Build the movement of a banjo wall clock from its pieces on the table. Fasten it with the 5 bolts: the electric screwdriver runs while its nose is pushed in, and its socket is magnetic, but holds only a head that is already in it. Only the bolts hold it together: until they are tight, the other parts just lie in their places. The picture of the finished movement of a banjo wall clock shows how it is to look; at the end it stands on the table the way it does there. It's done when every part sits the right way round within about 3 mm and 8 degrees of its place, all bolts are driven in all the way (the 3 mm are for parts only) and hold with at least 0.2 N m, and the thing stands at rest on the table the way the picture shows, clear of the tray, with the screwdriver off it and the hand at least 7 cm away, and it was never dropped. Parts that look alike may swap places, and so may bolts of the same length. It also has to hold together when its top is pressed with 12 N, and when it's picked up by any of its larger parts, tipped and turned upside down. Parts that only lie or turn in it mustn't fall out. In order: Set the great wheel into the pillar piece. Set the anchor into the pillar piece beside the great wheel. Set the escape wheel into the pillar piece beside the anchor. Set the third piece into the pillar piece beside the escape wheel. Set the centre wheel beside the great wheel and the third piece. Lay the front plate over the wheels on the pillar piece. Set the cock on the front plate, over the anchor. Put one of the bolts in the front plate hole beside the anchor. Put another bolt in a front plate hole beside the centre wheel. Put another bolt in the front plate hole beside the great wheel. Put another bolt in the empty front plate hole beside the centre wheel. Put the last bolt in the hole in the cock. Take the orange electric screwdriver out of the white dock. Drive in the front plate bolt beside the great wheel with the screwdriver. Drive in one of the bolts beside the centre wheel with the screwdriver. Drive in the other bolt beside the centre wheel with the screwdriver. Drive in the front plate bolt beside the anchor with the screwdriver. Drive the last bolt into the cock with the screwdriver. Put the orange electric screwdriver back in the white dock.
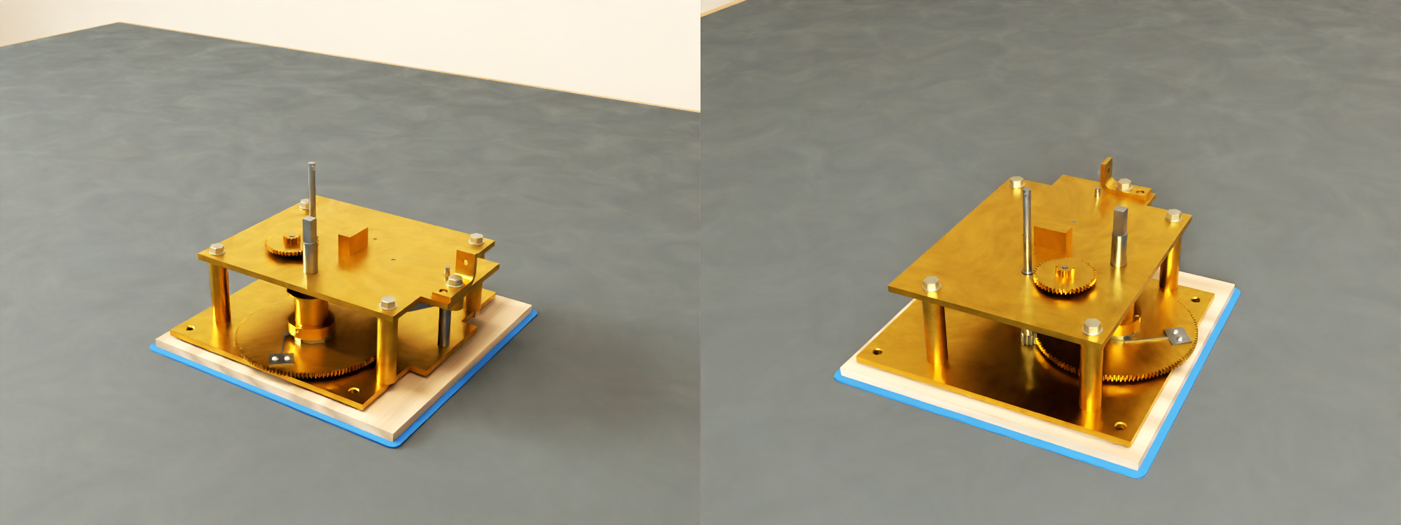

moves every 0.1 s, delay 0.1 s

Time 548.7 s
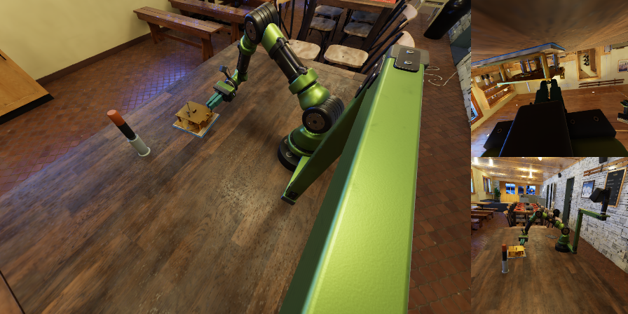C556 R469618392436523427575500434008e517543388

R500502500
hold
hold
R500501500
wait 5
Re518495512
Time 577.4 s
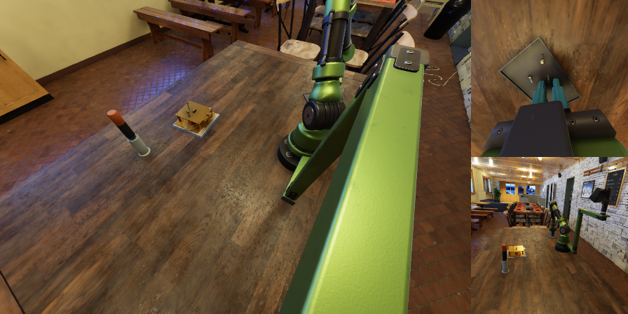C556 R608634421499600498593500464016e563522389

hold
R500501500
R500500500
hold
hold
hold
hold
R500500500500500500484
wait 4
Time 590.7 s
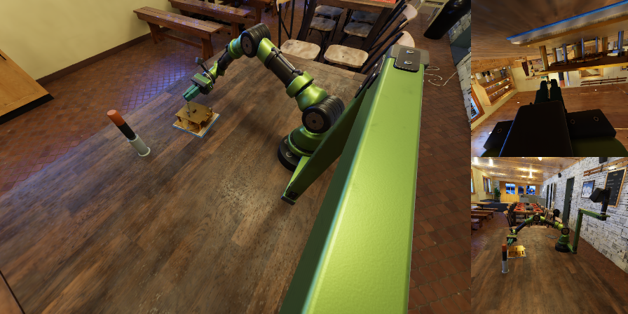C556 R442614402435521427575501434008e515555394

R501503500
R501504500
R500504500
R500503500
R500503500
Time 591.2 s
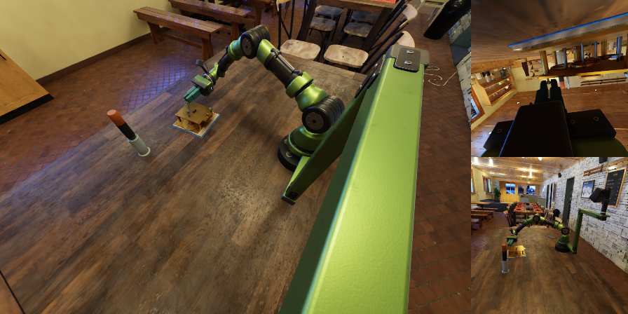C556 R442616402435520427575501434008e515556394

R501503500
R501503500
R501503501
R501504500
R501504500
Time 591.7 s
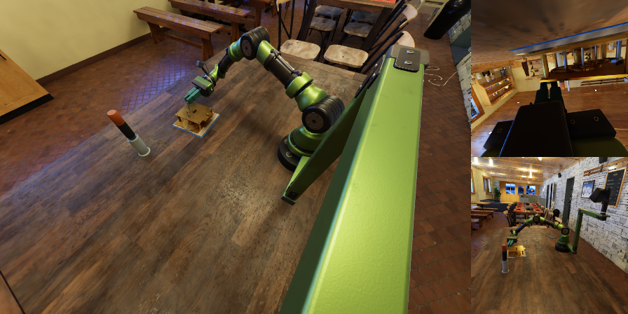C556 R443618402435520427575501434008e515557394

R501504500
R500500500500500500500
hold
hold
hold
hold
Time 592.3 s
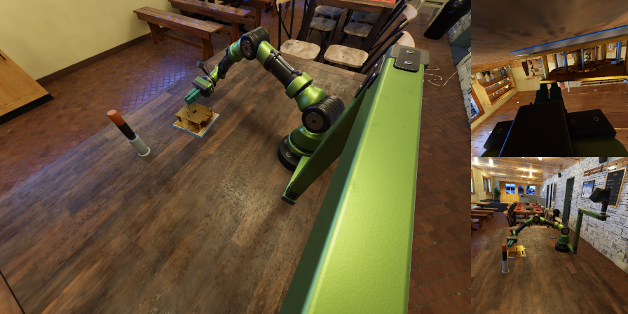C556 R443618402435520427575501434008e515558395

hold
hold
R500502500
R500503500
R500504500
hold
hold
hold
R500503500
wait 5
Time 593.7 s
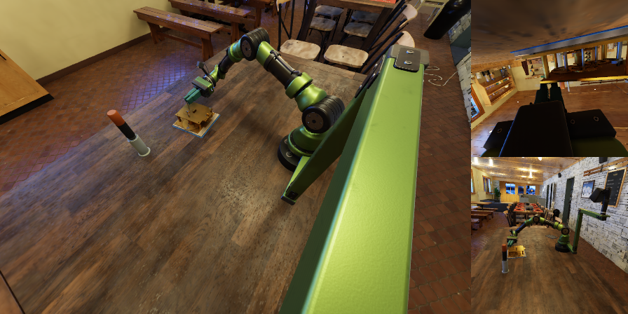C556 R442618402435519427575501434008e515558395

hold
R501502500
hold
hold
R500502500
hold
Re510500508
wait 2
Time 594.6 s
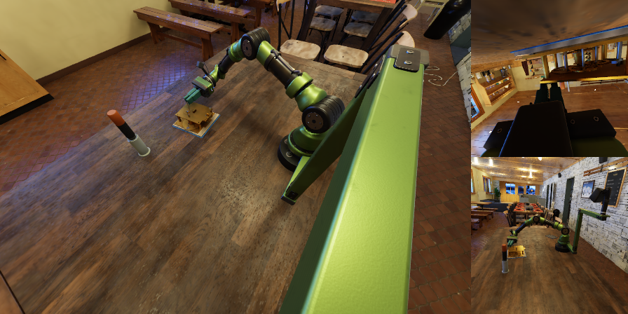C556 R442618402435519427575501434008e516558396

hold
hold
R500502500501500500515
R500502500501500500506
hold
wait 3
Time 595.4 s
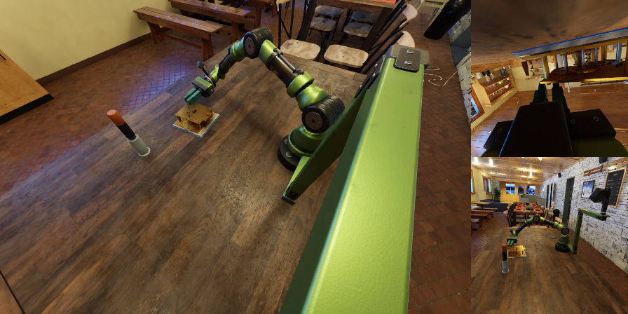C556 R443618402435520427575502434014e517558397

R502500501
R505498505
R508495509500500500505
R510491511
R510487510500500500522
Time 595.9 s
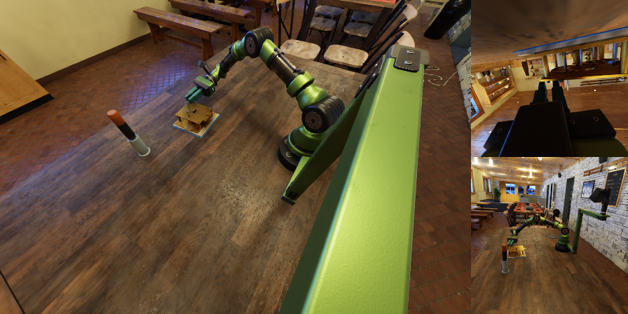C556 R444617404435520427575502434014e519557398

R507481507
R504479504499500500514
R502483502
R501489502
hold
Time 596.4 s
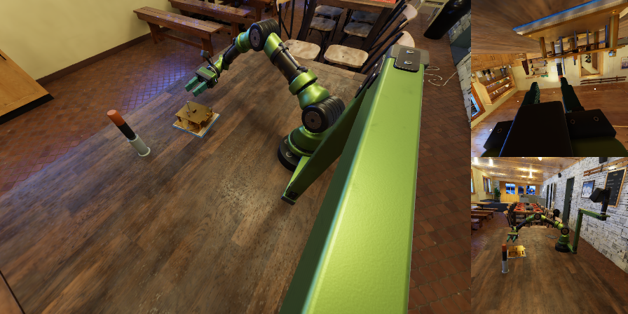C556 R448609408435520427575502434044e522552398

hold
hold
hold
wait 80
R502499501501500500500
R508498507502500500500
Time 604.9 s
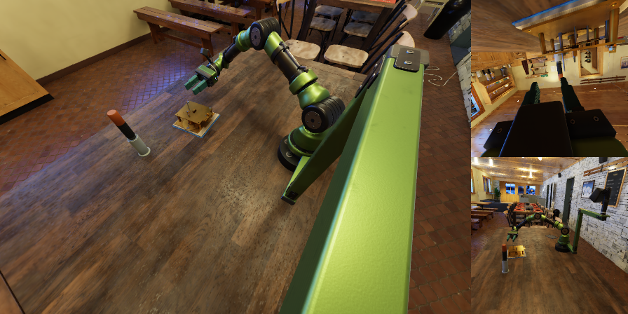C556 R448607408435520427575502434044e522552398

R516498514503500499500
R524500520505499499500
R531503524507499500500
R538508526508499499500
R541512527509499499500
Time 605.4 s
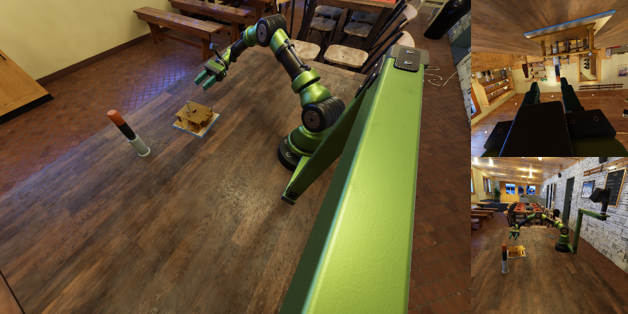C556 R460608417435527428575507435044e527551400

R542513528509498499500
R543512527508498498500
R545510526508498498500
R545509525508498498500
R544510523508498497500
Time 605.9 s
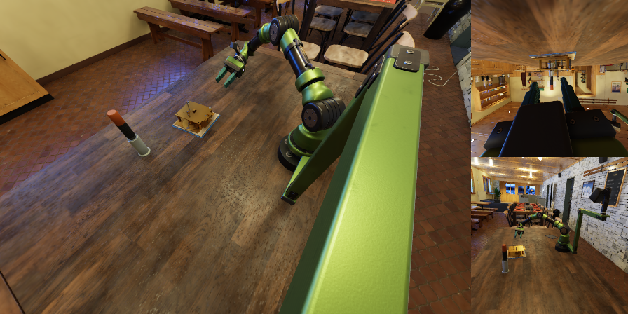C556 R483614432438540432578515439044e539552406

R544510521507498497500
R545510518506498497500
R546510516506497497500
R547508513506497497500
R549507511505497496500
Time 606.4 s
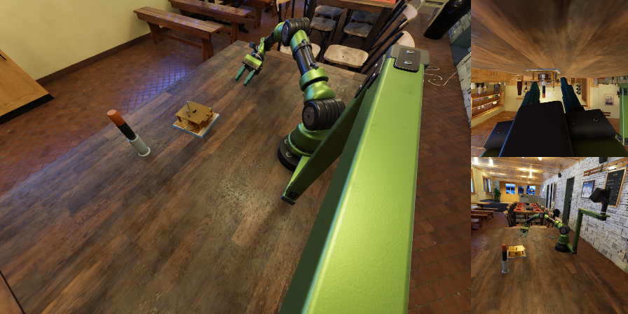C556 R508619442444551435581518444044e550555411

R551506509505498496500
R551505508504498496500
R552503507504497496500
R553502506504497496500e516503501
R553502504503497496500e512502501
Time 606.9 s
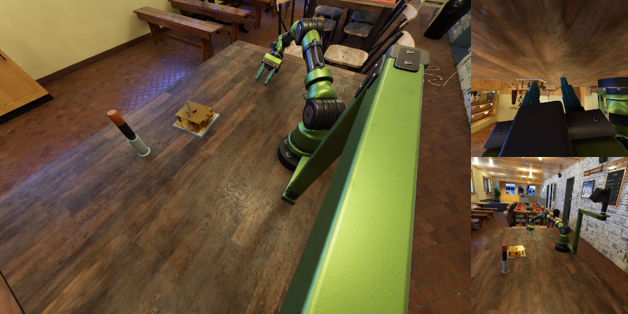C556 R535622447450560438584517449044e562555412

R552501501502498496500e509503501
R552500498502498495500e509501500
R551499496502498495500e509500500
R550497494501498496500e511500499
R551497491500498496500e510500499
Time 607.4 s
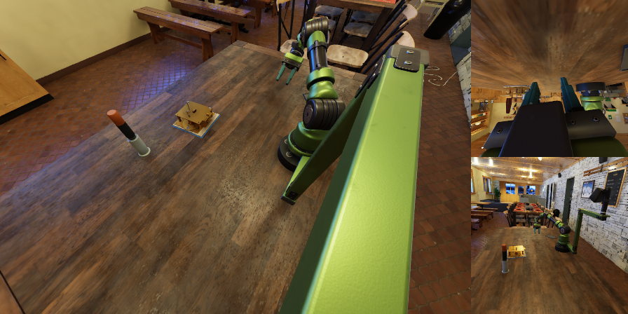C556 R564621447457567439587512453044e567556412

R551495488500498495500e509499499
R550494485500498495500e508497498
R549493483500498495500e509496498
R546494480499499495500e507497498
R539496479499499495500e501497499
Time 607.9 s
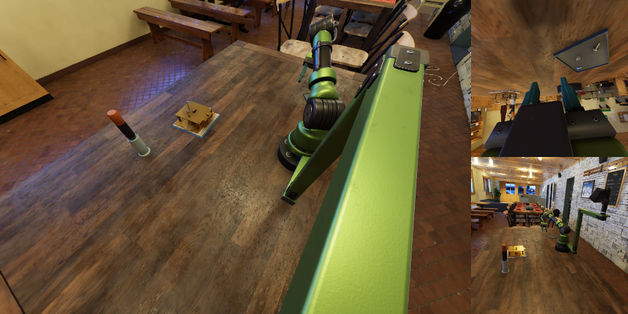C556 R591618439465570438589505455044e573555411

R529498479499499496500e496498500
R518501483
R510504488
R504503494500500499500
hold
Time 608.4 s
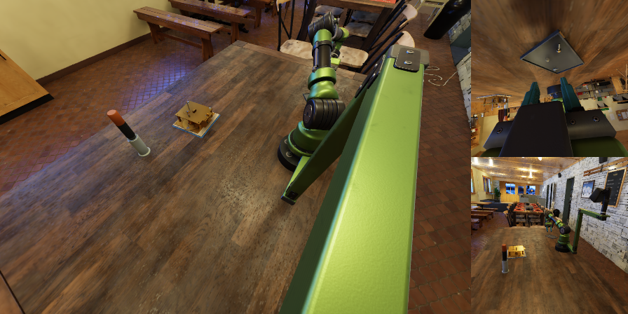C556 R602619430468571437590501456044e572554411

R499500500
hold
hold
R500500500
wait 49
R500502500500499500486
R500510500500498499500
R500518500501497499472
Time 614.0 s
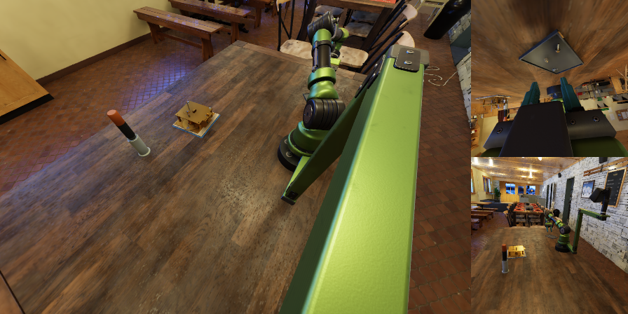C556 R602619430469571437590500456044e572553411

R499523500501497499500
R499522499502497499500
R499517497
R500511496e495506502
hold
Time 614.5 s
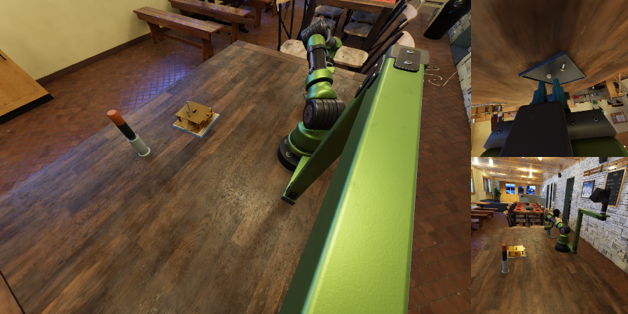C556 R602629430474573437592500461016e568558413

R500502499
R499501499
R499502499
hold
hold
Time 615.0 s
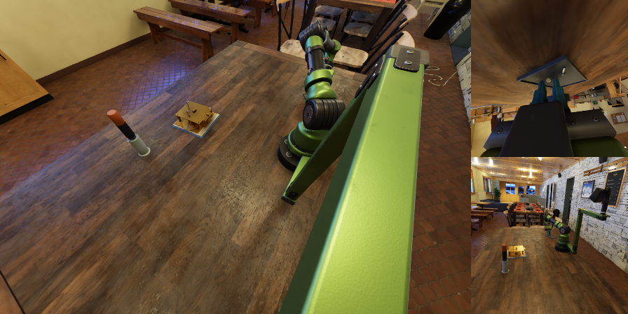C556 R602631429473573437592500461016e567559413

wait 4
R500501500
R500503500
R500503499
R500503499
R500503500
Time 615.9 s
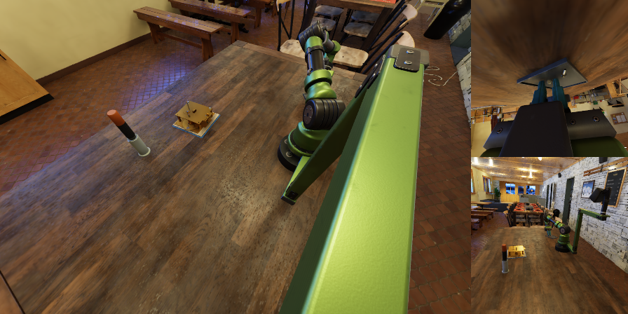C556 R602632429473573437592500461016e567560413

R500500500
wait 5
R500500500500500500484
hold
hold
hold
hold
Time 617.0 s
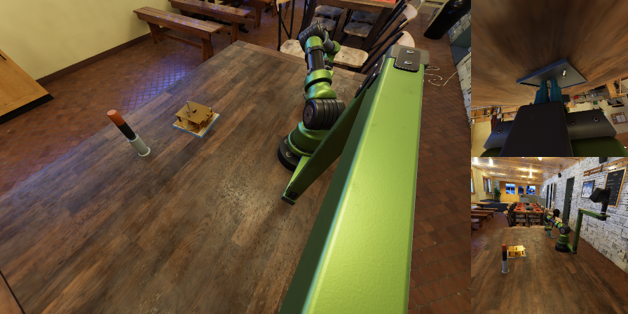C556 R602632429473573437592500461009e567560413

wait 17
R500497500
R500489500
R497480501500499499500
R489473505501498497500
R478470508502495494500
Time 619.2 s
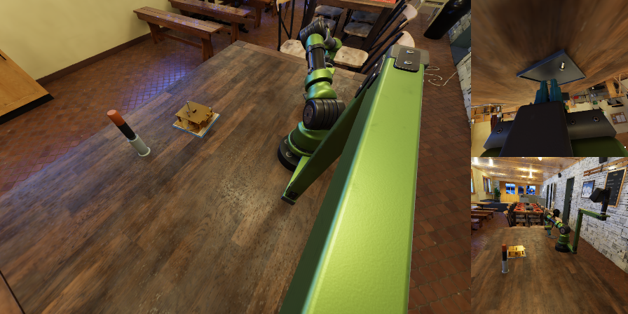C556 R602629429474573437592499461008e567557412

R465473511503493491500
R457479512505491490500e451482486
R455486513506490489500
R456491513507491489500
R454494511508491490500
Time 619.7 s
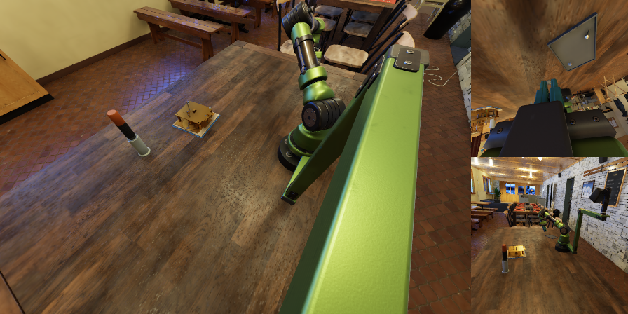C556 R583615434495581441596486474008e546546406

R451494508509491491500e455493476
R451494505509491492500
R451494502510491492500
R450494499511491493500
R449494497511491494500e464496462
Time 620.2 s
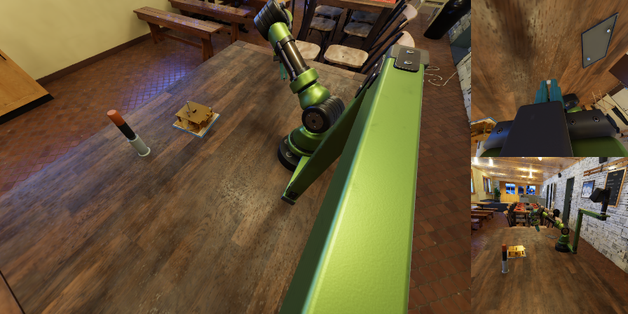C556 R557612438519588457595473486008e522542392

R450497495511492495500
R452500492512492496500
R452500488512491497500
R451499484512491498500
R452499481512492499500e479500450
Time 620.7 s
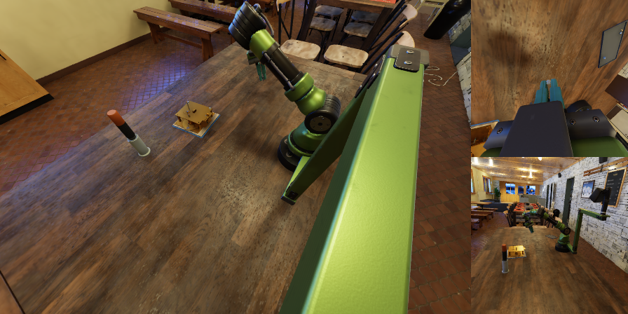C556 R530610434532593481594467495008e506540370

R452499479512492500500
R453497478512492501500
R454496477512492502500
R458498473512492504500e496503448
R460501470512491505500
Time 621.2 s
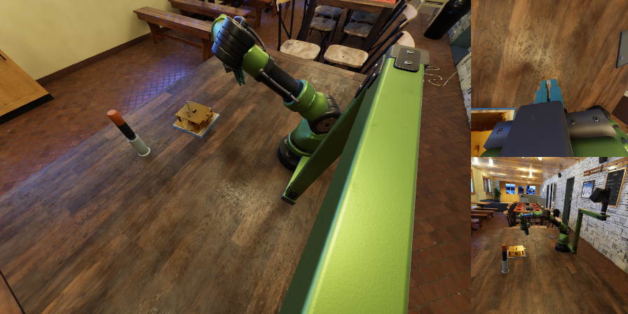C556 R505609423532594508595468502008e498539343

R461502467511491505500
R463502467510492505500
R470501472508494505500
R476501476506495505500
R480501478505496504500e516488481
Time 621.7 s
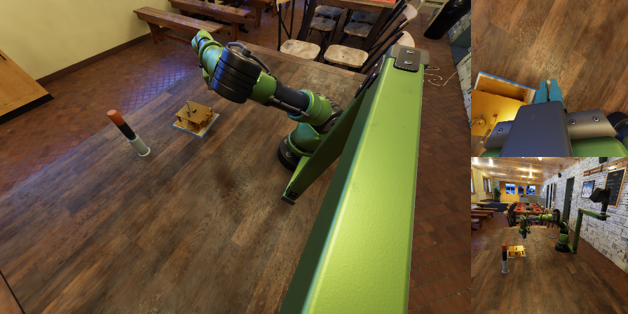C556 R487610408521593529596475510008e500542317

R481502477505496504500e532457502
R478502475505495505500e542444517
R475501472506494507500e538455518
R474503467506493508500e532468514
R474505460506492510500
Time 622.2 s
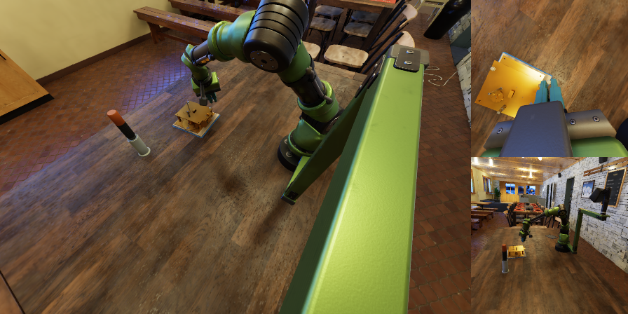C556 R475611395510591540597482517008e515524317

R475506457506492511500
R478508459505493510500
R484508469503495508500
R491508480502497506500
R496506489501498503500
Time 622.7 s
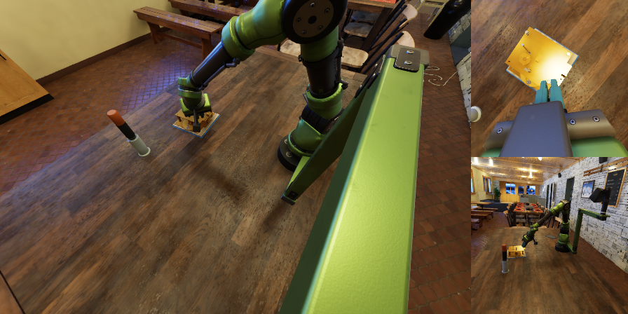C556 R462614373487586550595497530008e525516320

R499503496500499501500
hold
R500500501
hold
hold
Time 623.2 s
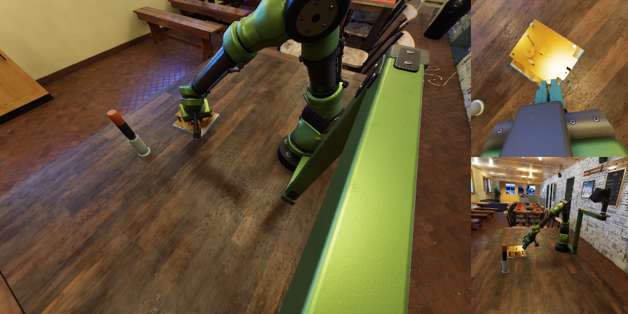C556 R460616370483585550595500532008e525516320

hold
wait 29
R500501500e500499504
R501502501501500500500
R501503501e499500504
R500503500
